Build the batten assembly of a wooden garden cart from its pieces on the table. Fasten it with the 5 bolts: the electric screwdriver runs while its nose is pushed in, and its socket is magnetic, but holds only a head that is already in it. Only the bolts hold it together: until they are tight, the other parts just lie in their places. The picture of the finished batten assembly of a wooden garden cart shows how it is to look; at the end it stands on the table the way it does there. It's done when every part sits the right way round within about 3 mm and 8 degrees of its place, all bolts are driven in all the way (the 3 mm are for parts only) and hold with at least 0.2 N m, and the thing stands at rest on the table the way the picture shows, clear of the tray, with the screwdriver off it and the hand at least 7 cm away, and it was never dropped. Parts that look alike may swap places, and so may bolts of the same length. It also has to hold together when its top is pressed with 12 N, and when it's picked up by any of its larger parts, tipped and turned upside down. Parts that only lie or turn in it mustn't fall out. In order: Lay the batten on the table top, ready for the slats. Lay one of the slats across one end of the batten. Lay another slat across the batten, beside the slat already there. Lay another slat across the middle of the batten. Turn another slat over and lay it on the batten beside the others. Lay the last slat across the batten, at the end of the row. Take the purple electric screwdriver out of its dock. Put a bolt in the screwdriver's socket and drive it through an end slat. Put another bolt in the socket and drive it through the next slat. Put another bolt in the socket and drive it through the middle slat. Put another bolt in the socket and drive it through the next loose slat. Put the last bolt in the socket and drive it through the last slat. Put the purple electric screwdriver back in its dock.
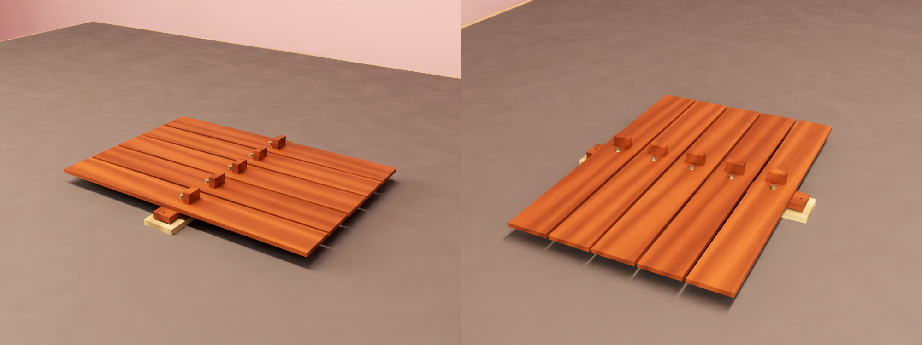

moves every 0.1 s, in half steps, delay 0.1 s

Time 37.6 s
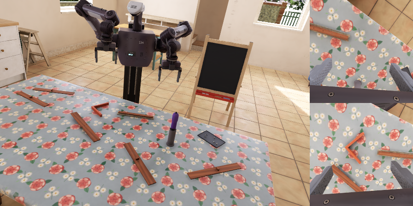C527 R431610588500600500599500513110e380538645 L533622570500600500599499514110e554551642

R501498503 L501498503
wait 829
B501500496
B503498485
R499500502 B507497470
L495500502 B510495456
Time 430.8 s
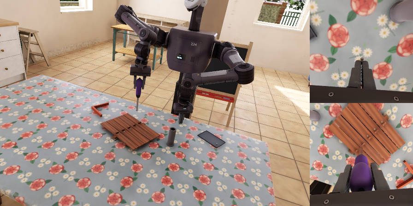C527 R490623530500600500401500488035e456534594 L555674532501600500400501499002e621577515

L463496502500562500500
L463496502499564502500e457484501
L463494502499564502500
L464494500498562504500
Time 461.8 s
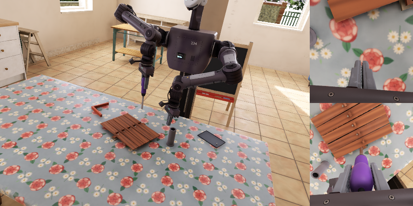C527 R497623538500600500458500591035e456533596 L544682533498600501452499588005e609581516

L546498489514440480500
L543500490512438486500
L546500489507438490500
L544500489504438496500e547504499
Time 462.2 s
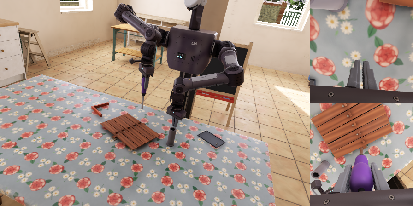C527 R497623537500600500458500591035e456533596 L555682531507599512413500550005e615583516

L542500488501436498500
L543500486500434500500
L543500486500434500500
L543498486500434500500
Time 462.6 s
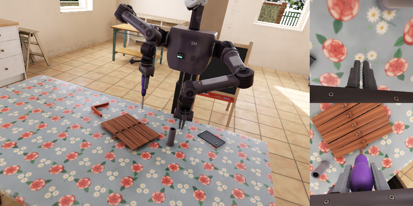C527 R498623537500600500458500591035e456533596 L563682528501599514400500507005e630584517

L541498485500434500504
L541500485500434500500
L541500485500434500500
L541498485500436500500
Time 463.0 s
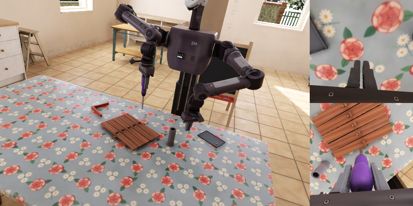C527 R498623537500600500458500591035e456533596 L574682524493599512413500451007e644586521

L542498483500436500500
L542498483500436500500e549492523
L544498484500436500500
L544498484500434500500
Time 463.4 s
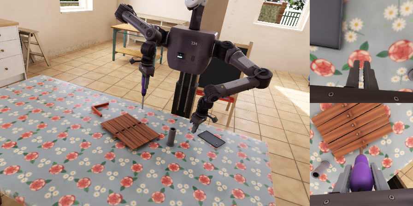C527 R498623537500600500458500591035e456533595 L582681520489599508442500419007e657584527

L543500486500434500500
L544500484500434500500
L544500484500434500500
L542500483500434500500
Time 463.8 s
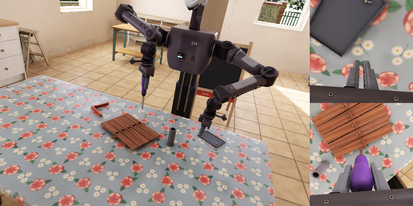C527 R498623537500600500458500591035e456533595 L592682517486599501490500400007e666583534

L545500482500434500500
L545500482500436500500
L547500483500434500500
L545498482500434500500
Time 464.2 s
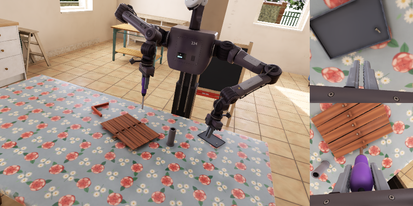C527 R498623537500600500458500591035e456533595 L602682512487599494541500409007e673581541

L543498486500436500500
L540498487500442500500
L536496487498448499500
L527496491499458497500
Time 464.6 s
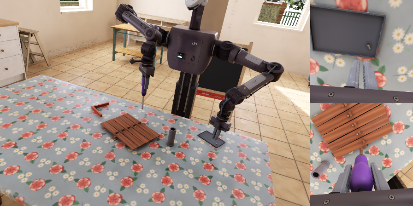C527 R498623537500600500458500591035e456533595 L612682509492599489579500439007e677579545

L518498496500474500500
L511498496500486500500
hold
hold
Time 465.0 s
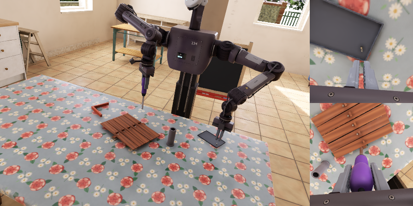C527 R498623537500600500458499591035e456533595 L613681508493599488585500447007e678579546

hold
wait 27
L500508504
L501518507e495502493
L504530509
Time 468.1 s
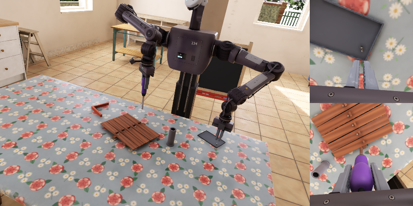C527 R498623537500600500458500591035e456533595 L613683508493599488585500447007e678579545

L504536506
L503534508
L500526504
L500516504
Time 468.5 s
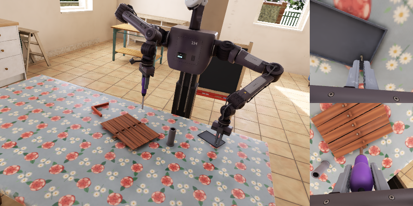C527 R498623537500600501458499591035e456533595 L614691509493599488585500447007e676582544

hold
hold
L499500502500500500493
hold
hold
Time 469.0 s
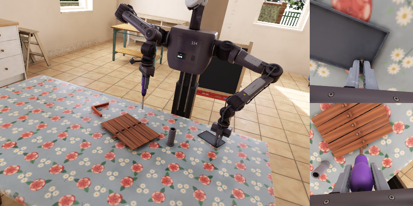C527 R498623537500600500458500591035e456533595 L614692509493599488585500447007e676582544

hold
hold
hold
hold
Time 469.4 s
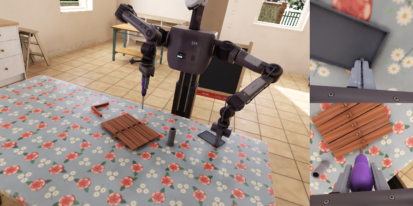C527 R498623537500600500458500591035e456533595 L614692509493599488585500447002e676582544

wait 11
L501492503
L499482502
L497468501500502500500
L494456504500506500500
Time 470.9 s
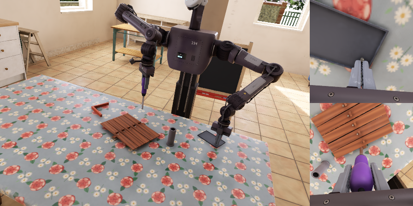C527 R498623537500600501458499591035e456533595 L614688509493599489584500446002e677581545

L486456506500518500500
L474462512500532500500
L461472514500546500500
L452484516500558500500
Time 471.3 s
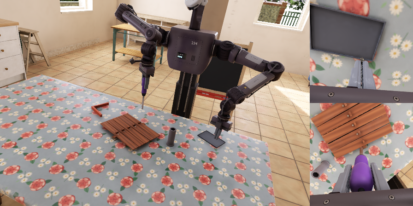C527 R498623537500600500458500591035e456533595 L609680511490599490569500428002e677579545

L447490520500564500500e473508469
L448492523500566500500
L448492523500566500500
L450494524500566500500
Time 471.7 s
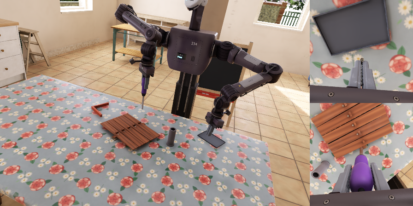C527 R498623537500600500458500591035e456533596 L596678516487599498519500402002e671581538

L452494520500564500500
L453496521500562500500
L454496524500564500500e459504466
L456494525500566500500
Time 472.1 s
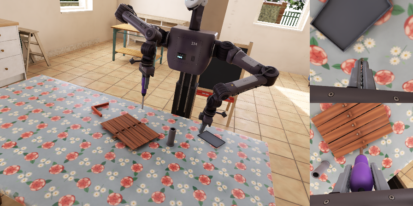C527 R498623537500600500458500591035e456533596 L585678520487599505469500405002e663583531

L457490523500566500500
L457490523499566502500
L456492520499566502500
L455492518500566500500
